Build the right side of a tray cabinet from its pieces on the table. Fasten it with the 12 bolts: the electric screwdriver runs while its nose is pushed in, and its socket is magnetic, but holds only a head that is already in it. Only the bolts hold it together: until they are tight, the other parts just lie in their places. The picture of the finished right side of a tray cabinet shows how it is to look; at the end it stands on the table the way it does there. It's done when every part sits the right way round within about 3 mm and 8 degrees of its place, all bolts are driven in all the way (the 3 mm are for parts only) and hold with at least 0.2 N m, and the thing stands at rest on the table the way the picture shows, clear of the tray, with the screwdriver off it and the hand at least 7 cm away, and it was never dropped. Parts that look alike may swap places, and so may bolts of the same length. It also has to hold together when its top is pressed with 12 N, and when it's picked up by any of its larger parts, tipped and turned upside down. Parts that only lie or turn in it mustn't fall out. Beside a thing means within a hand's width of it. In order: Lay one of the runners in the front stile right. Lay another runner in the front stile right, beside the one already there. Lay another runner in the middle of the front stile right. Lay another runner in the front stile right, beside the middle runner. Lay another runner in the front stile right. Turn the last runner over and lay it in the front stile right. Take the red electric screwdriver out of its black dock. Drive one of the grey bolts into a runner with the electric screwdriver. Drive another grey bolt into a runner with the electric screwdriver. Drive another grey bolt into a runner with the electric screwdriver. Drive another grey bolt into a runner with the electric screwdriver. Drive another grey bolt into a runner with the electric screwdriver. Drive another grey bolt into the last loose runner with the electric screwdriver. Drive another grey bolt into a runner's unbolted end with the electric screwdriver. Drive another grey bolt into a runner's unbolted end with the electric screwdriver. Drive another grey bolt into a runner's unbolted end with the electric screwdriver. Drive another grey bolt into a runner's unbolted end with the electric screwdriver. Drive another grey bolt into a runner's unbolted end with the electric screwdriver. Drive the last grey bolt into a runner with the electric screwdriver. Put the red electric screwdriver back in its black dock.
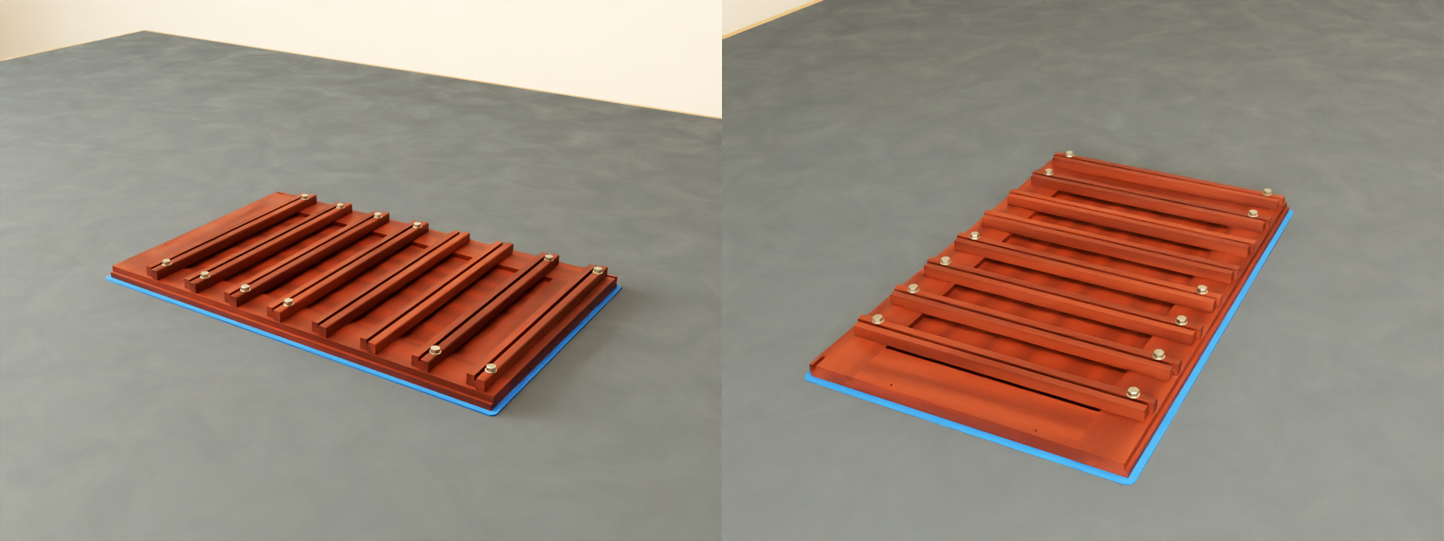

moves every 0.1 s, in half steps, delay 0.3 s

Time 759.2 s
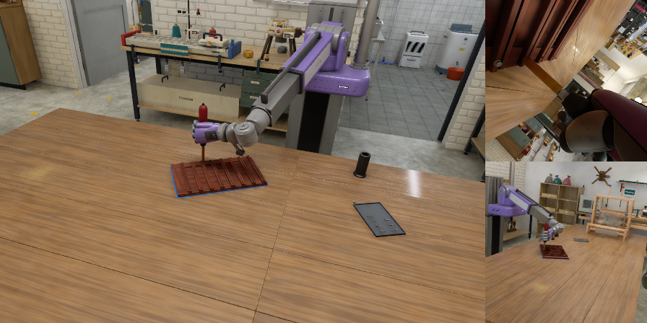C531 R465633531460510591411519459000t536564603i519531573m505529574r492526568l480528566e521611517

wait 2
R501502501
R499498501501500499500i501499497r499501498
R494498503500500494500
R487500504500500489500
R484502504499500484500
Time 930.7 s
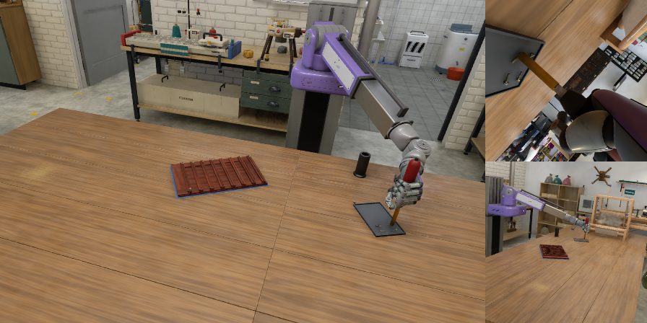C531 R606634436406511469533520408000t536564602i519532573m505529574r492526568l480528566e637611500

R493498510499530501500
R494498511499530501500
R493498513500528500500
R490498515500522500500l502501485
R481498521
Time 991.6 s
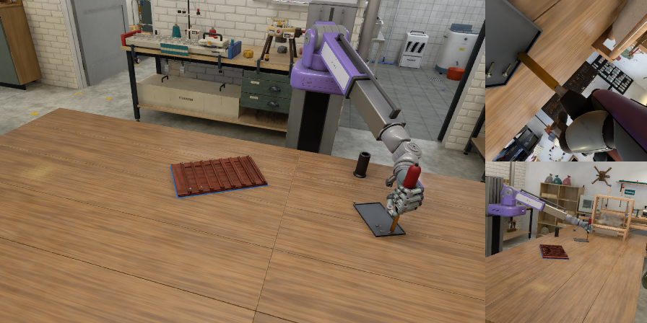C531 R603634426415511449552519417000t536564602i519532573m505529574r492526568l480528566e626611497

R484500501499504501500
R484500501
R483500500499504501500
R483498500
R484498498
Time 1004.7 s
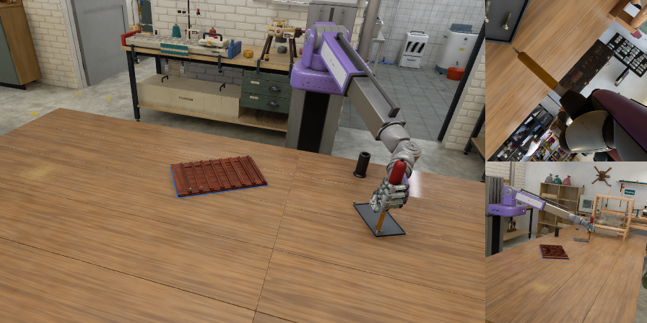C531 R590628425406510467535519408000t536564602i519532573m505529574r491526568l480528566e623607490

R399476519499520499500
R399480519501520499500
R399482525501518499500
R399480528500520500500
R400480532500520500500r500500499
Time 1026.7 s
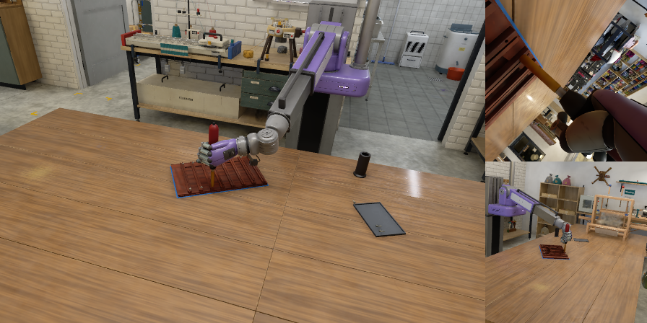C531 R470632486415510551451518415000t535564603i519531574m505529574r492526569l480528566e536611506

Rr500499498
hold
Rr501499498
R500506503
hold
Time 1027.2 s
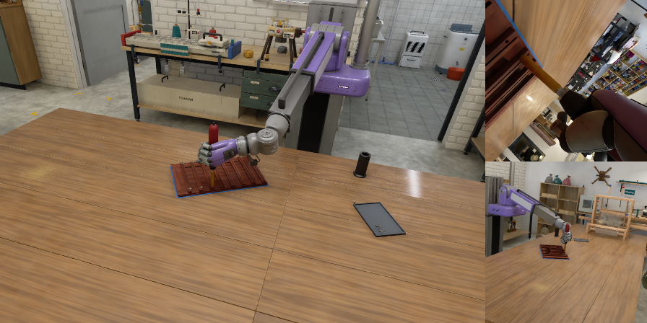C531 R470632486415510551451518415000t536564603i519531574m505529574r491526569l480528566e535611506

hold
Ri501500496
hold
hold
R500502500
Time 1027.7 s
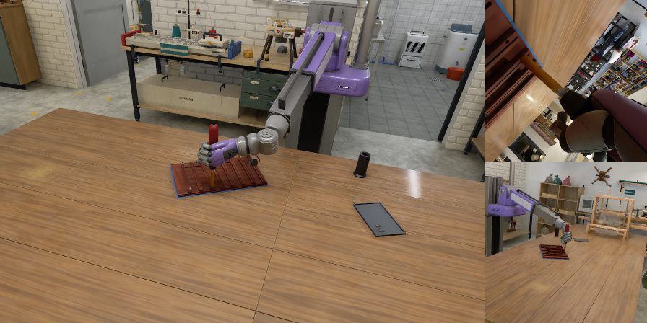C531 R470632487415510551451518415000t536564603i519531574m505529574r492526569l480528566e535611506

R500498500l502501485
R499496499503500500500
R496498499504500496500r500500497
R492500497506500489500
R487504496507500485500l503501485
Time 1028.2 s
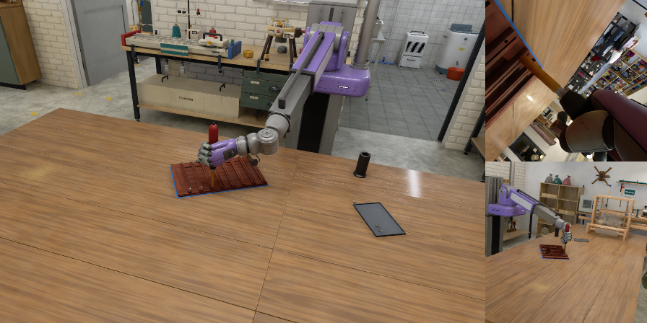C531 R470632486415510551451518415000t536564603i519532574m505529574r492526569l480528566e535610506

R485506495507500485500
R485506495507500482500
R485506495507500482500i500499496
R485506495507500482500
R487508496507500482500
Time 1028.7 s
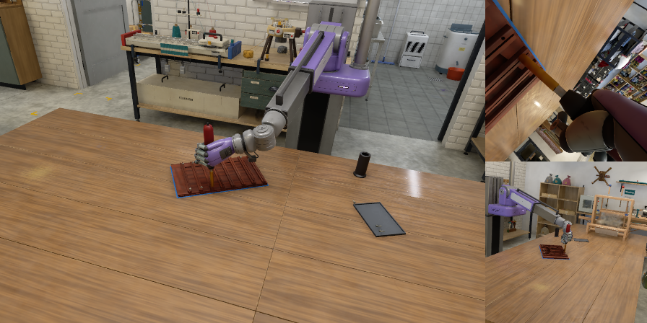C531 R468632485416516552453526416000t536564603i519532574m505529574r492526568l480528566e532607504

R487508496506500480500t499501499
R487508496506500480500i501499496
R485508495507500482500
R487508496506498483500r499500498
R490506496504498487500
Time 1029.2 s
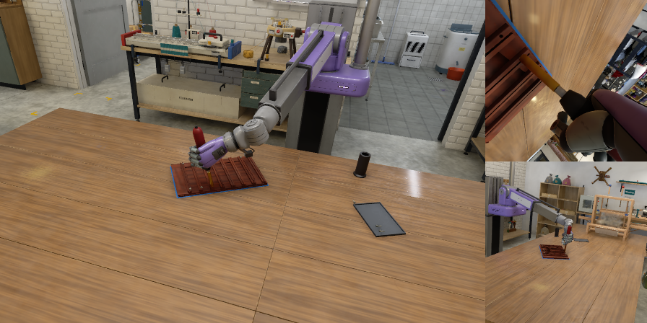C531 R464635484420527553459540418000t536564603i519532574m505529574r492526568l480528566e524601501

R494502497503500492500
R496494499
R497486497500500497500
R496482496r500501498
R496482496
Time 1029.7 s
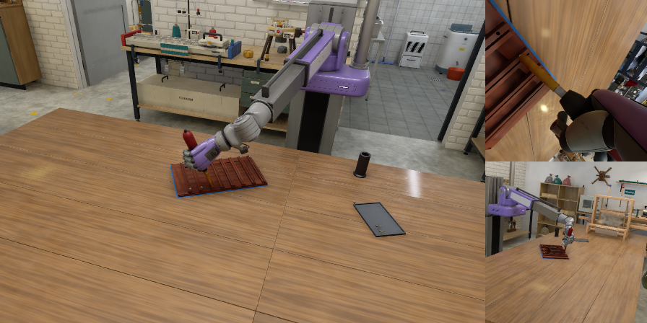C531 R461637483423533554463547420000t536564602i519532574m505529574r491526568l480528566e520599498

Rr501500498
hold
hold
hold
Ri501498496
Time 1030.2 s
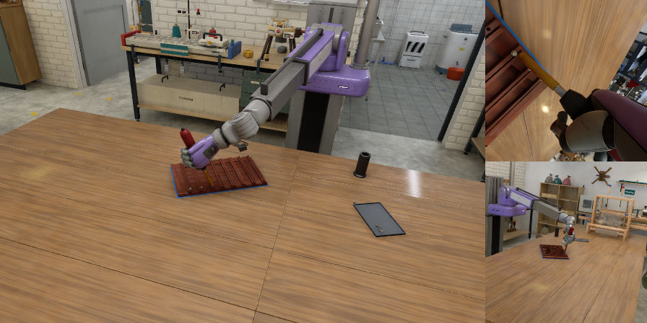C531 R460634481423533555464548420000t536564602i519532573m505529574r492526568l480528566e518596497

hold
hold
hold
hold
Ri501499496r499500498
hold
Rl502501486
hold
hold
Ri501500496
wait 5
Rr500500498
hold
hold
hold
Rl501501486
hold
hold
Rr501499498l502501486
hold
hold
hold
hold
R507494496500498500500r499500498
R517490489499496501500i501499497
R536488474497490503500l502501485
R552486458496486504500
R569484445496482504500
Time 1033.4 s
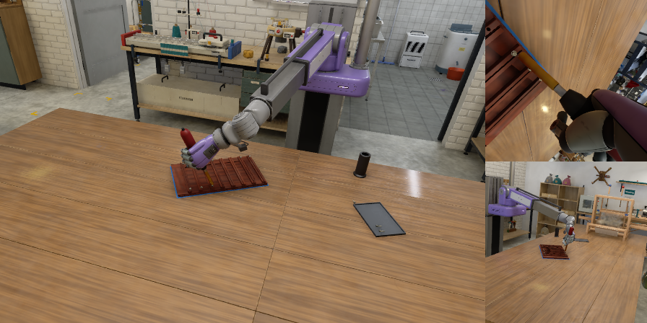C531 R460634481423533554464548420000t536564602i519532573m505529574r492526568l480528566e519596497

R579480441494480506500
R586478439494478506500
R587478441494478506500
R584482446496480504500r500501498
R583486451494480506500
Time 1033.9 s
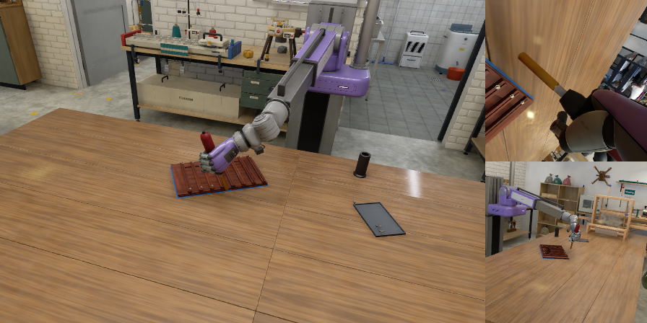C531 R478630467413530540475543413000t536564602i519531574m505529574r492526568l480528566e536595493

R584488455494480506500
R588486456494478506500
R590484458494478503500l503501485
R586486462494480503500
R588488462493480504500r500500498
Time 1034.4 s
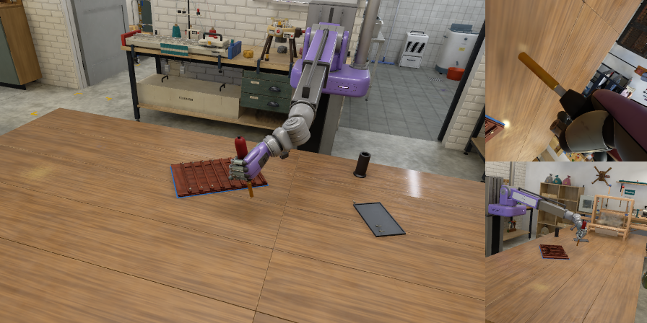C531 R496627454407527525487539409000t536564602i519531574m505529574r492526568l480528566e550594490

R591488459493480504500
R593490461493478504500l502501485
R591492465494480503500
R594496471494480503500
R597496471494480503500l502501486
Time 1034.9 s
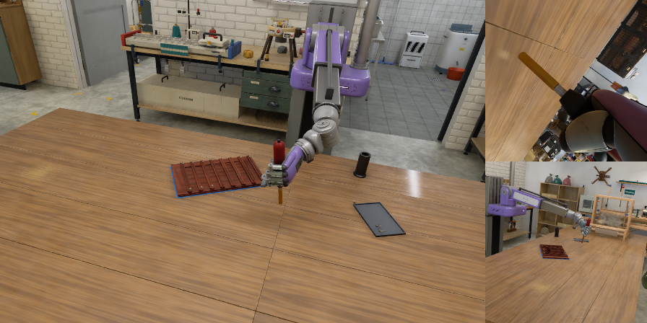C531 R519624443403523507502534406000t536564602i519531574m505529574r492526568l481528566e568594489

R597496476491478503500r499499498
R597494482491478503500
R594494488493480501500
R598494489494480503500
R598498489493480501500i500499496l502501486
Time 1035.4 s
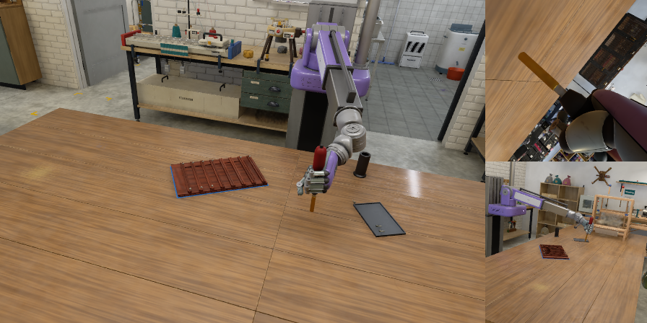C531 R543624434403519488517530406000t536564602i519531574m505529574r491526568l480528566e586596489

R601502489493480501500r500500498
R599504490493480501500
R598502492493480501500
R598504498493480501500
R599506502493480501500
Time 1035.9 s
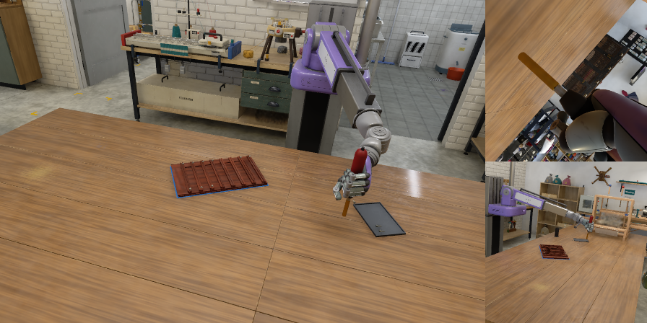C531 R570624430406515469534525409000t536564602i519531573m505529574r491526568l480528566e606600494

R597508506493480501500
R588508507492482500500i501499497r501500498
R561514508494488500500
R537522506
R517522503499496499500
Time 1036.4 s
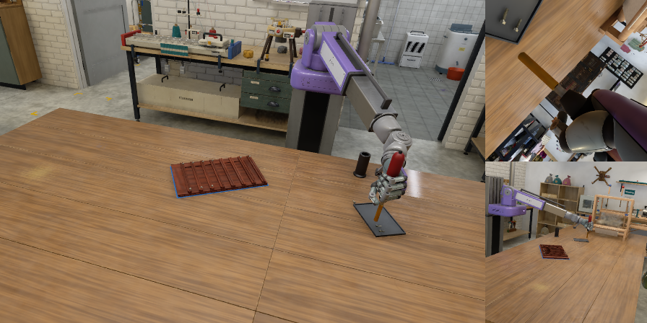C531 R595626429412510453548520414000t536564602i519531573m505529574r492526568l480528566e621605499

R506516503500498497500
R500508503r499500498
hold
R499498501501500499500
hold
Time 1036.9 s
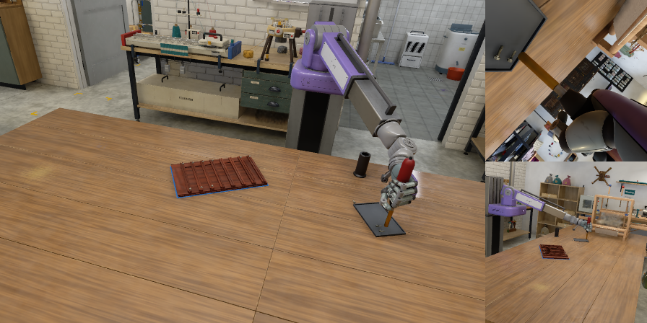C531 R601631429414509450551519416000t536564602i519531573m505529574r492526568l480528566e624609500

hold
hold
hold
hold
Ri501499497
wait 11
R492496500
R482496495i501500497
R477500494
R483506497
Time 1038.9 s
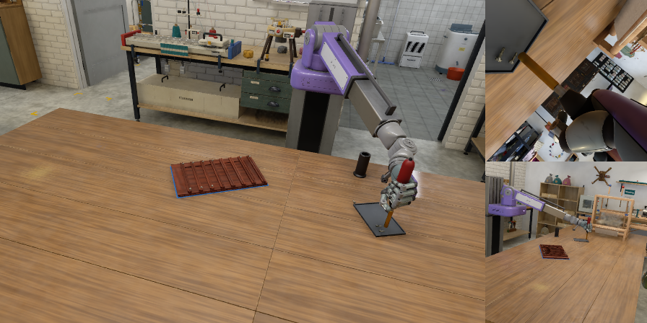C531 R601631429414510450551519416000t536564602i519531574m505529574r492526568l480528566e624609500

R492508500
R496508499
R497504500501502499500
R497502503501504499500
R499498504500508500500i501499497
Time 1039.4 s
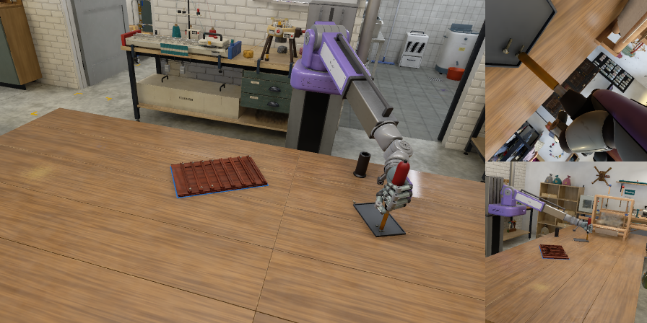C531 R597633428414510450551519416000t536564602i519532574m505529574r492526568l480528566e621611499

R498498507500514500500
R507498507500514500500
R521500505
R531500501500504500500
R534500498
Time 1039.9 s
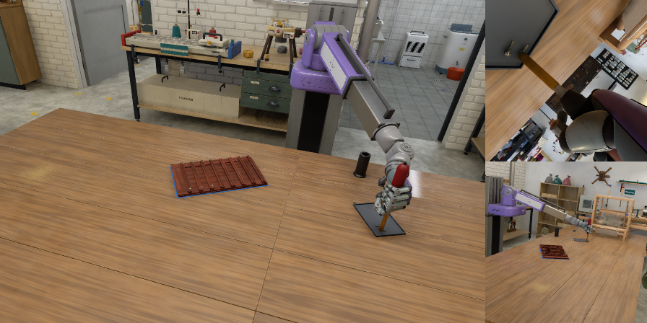C531 R597634428411510456545519413000t536564602i519532574m505529574r492526568l480528566e624612497

R534500498l502501486
R534502498r501500498
R530502499
R525502500
R518500502
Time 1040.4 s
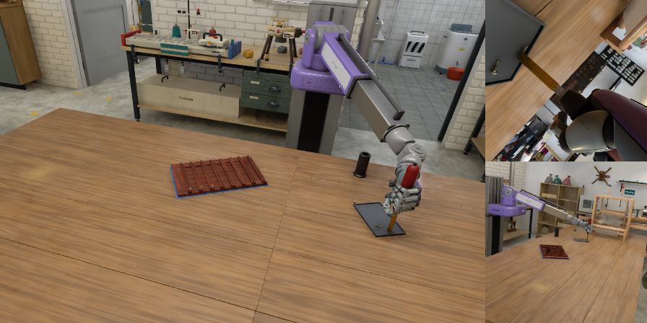C531 R603634428409510459542519411000t536564602i519532574m505529574r491526568l480528566e631612496

R514500503
R511500503
R508500503i501499496r500500498
R504498501
R501492501r499500498
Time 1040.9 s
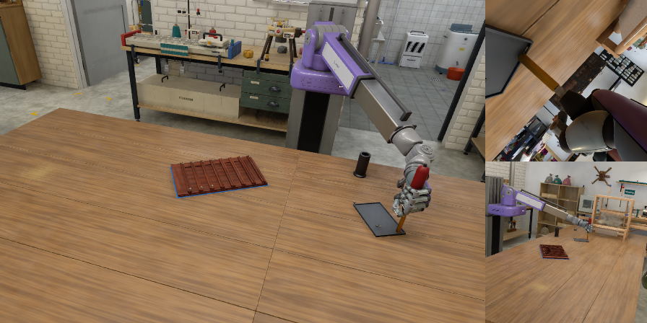C531 R609634428409510459542519411000t536564602i519532574m505529574r492526568l480528566e636612495

R503490500
R507488502
R514486503
R518488507
R517492506
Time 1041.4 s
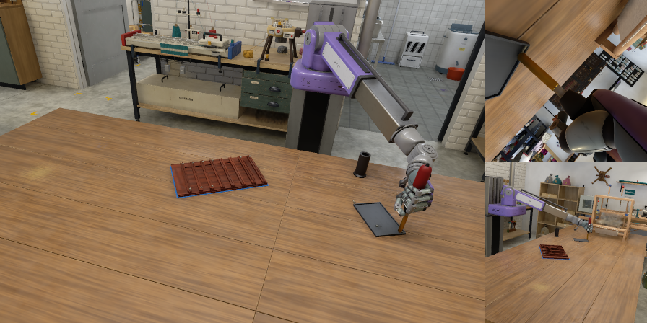C531 R611633428409510459542520412000t536564602i519531574m505529574r492526568l480528566e637611495

R507494504
hold
hold
hold
hold
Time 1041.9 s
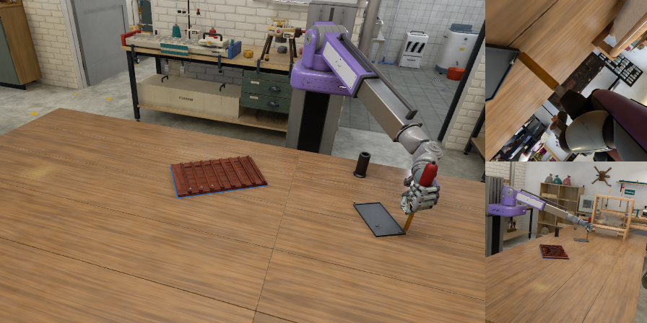C531 R614632428409509459542519411000t536564602i519531573m505529574r491526568l480528566e640610496

hold
hold
hold
Ri500499496r500501498
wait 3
Ri501499497
Rr500500498
R497496500500496497500
R490496496500486497500
R482496493500476497500r500499498
R475496491500470500500l502501486
R476500492500470500500
R483508494501480499500
